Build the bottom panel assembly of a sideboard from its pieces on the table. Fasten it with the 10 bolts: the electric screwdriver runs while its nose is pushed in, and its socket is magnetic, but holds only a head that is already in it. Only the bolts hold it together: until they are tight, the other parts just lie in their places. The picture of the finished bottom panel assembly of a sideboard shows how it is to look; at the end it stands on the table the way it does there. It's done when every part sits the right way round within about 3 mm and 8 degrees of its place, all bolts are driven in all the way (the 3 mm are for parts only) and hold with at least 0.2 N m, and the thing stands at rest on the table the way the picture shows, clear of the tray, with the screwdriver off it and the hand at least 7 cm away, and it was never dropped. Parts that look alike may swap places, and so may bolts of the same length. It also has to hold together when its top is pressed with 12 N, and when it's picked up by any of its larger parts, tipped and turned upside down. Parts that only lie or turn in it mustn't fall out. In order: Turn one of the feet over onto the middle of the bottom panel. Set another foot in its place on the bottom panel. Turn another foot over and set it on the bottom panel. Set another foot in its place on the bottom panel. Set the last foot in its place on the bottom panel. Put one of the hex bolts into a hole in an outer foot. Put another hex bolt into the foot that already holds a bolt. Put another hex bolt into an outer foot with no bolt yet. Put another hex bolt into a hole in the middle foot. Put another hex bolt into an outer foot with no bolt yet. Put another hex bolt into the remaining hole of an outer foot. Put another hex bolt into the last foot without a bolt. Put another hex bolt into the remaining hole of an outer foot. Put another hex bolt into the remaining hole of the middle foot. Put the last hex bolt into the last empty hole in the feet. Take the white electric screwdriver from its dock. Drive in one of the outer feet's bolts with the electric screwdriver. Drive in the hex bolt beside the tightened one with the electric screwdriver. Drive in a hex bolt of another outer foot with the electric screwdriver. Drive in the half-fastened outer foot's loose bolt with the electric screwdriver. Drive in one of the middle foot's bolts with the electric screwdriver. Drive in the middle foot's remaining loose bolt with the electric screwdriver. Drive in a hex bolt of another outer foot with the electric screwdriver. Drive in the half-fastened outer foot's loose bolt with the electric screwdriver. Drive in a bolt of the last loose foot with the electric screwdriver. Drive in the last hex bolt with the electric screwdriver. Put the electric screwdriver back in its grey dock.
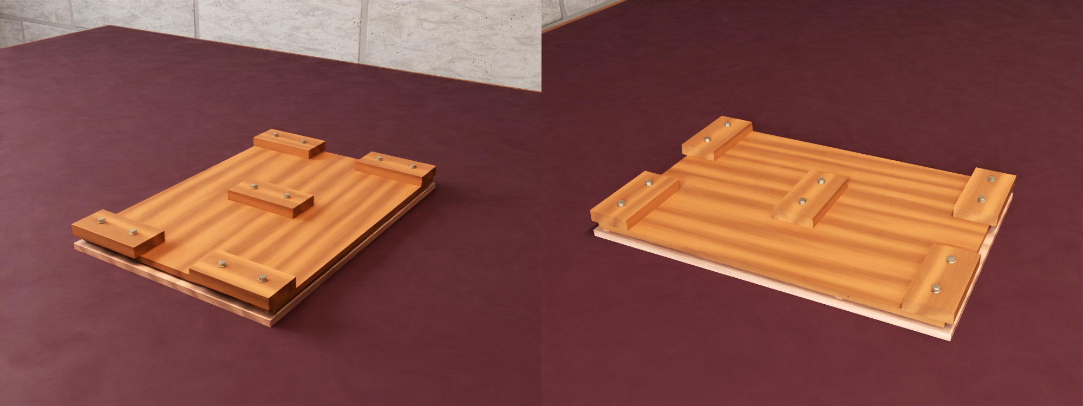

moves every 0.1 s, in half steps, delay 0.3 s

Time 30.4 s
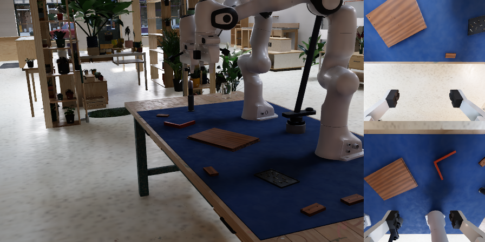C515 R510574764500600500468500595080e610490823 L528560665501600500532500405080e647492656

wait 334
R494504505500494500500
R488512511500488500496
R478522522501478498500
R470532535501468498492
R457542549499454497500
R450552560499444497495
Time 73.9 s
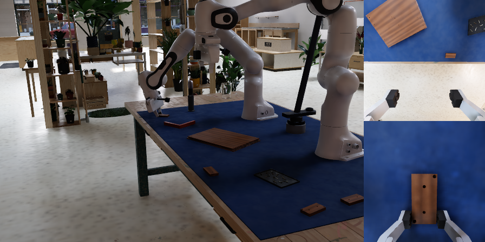C515 R462654850533594490470500404038e537532836 L528560665501600500532500405080e647492656

R500500500500500500494
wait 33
R500498500
R500492500
R501482496503500499500
R503472490505502497500
R505462477510504495500
R510454463517506493500
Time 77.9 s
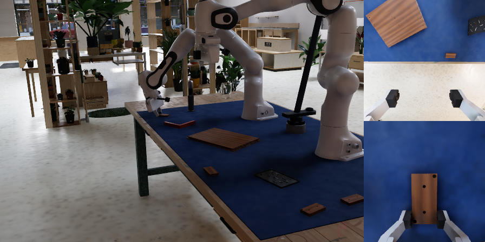C515 R462653850533594490470500404036e537532836 L528560665501600500532500405080e647492656

R516450442526506491500
R521448429535508490500
R524452417541510490500
R524458411544512493500e520480423
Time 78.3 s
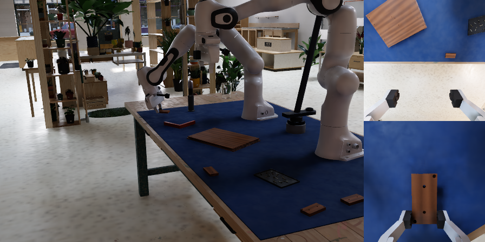C515 R463645844536593497467510406036e540527831 L528560665501600500532500405080e647492656

R523466407547512498500
R523472402551510504500
R523480402553508511500
R521486400551508516500
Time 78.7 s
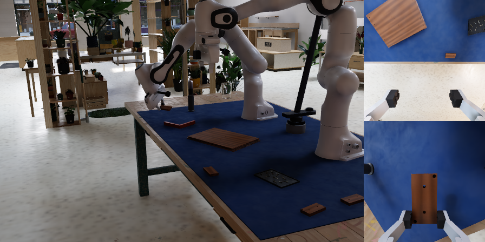C515 R468636827541589520460537417036e545520818 L528560665501600500532500405080e647493656

R519488401552506523500
R520486399550504528500
R521486400548502534500
R523486400544500541500
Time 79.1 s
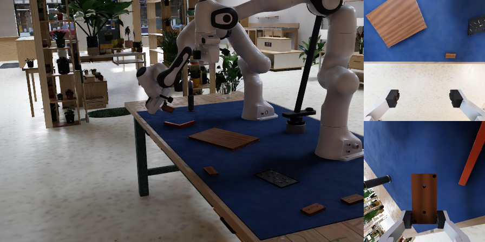C515 R473631807536580549449560439036e549519803 L528560665501600500532500405080e647492656

R527490402540498544500
R528492406537496549500
R527498408532494552500
R525504407527492555500e545522432
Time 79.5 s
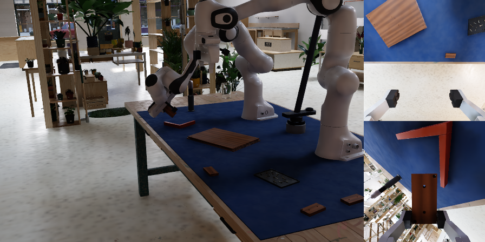C515 R477628786517567572430560461036e555521788 L528560665501600500532500405080e647492656

R524514411520490555500
R523522415517488554500
R519528422513488550500
R517532434509488543500
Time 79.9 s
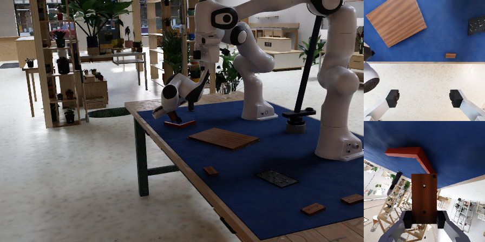C515 R483629767491551585412536469036e564524774 L528560665501600500532500405080e647492656

R511532453506492533500
R506530468503494522500
R504528482501496511500
R502522492
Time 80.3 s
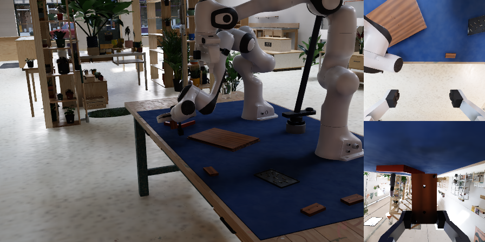C515 R487634752469537587407507464036e571533763 L528560665501600500532500405080e647492656

R500516500
R499510502500500500500
R500506500500500500520
hold
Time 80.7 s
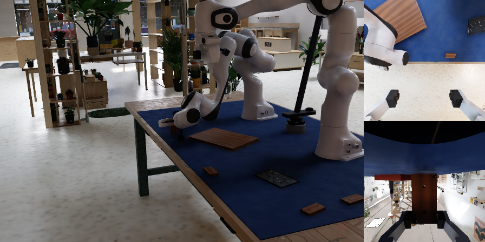C515 R488640748464534587408500462036e573538759 L529560665501600500532500405080e647492656

hold
hold
hold
hold
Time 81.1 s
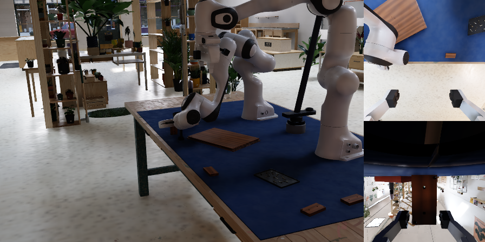C515 R488641748464534587408500462055e572539758 L528560665501600500532500405080e647492656

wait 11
R500500500494500498500
R499498502487500496500
R499498504478500491500
R499500502469500486500
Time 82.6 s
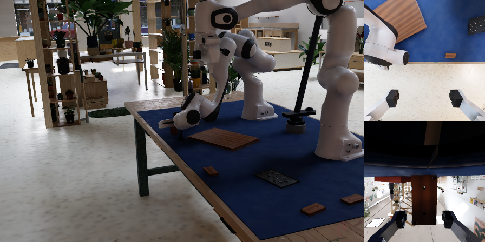C515 R488641748464535587408500462056e572539758 L528560665501600501532500405080e647492656

R497500503457500482500
R496498505448500479500
R498498506444502478500
R499498502443502475500
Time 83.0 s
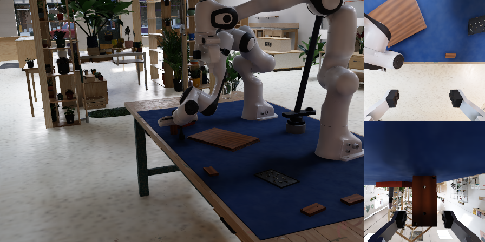C515 R487641749467552579408500461056e571533763 L528560665501600501532500405080e647492656

R499500502441500475500
R499500504441500475500
R499500504441502475500
R497498503441502475500
